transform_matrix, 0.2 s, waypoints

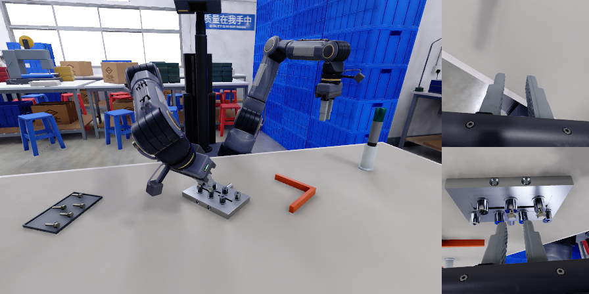R 531 -83 74, -44 46 -77, -72 -69 0, 20. L 332 401 172, 1 0 -100, 50 -86 1, 25. Base. Camera 1046 -164 369, -91 22 -36, 23 97 0
right matrix: 0.530 -0.724 -0.442 0.531 -0.555 -0.690 0.465 -0.083 -0.641 -0.001 -0.767 0.074; gripper: 0.020
left matrix: 0.863 0.504 0.008 0.332 0.504 -0.863 -0.004 0.401 0.005 0.007 -1.000 0.172; gripper: 0.025
base: 0.000 0.000 0.000

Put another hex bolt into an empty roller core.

right matrix: 0.517 -0.783 -0.344 0.529 -0.653 -0.622 0.433 -0.110 -0.553 0.001 -0.833 0.079
left matrix: 0.863 0.504 0.008 0.332 0.504 -0.863 -0.003 0.401 0.006 0.006 -1.000 0.172
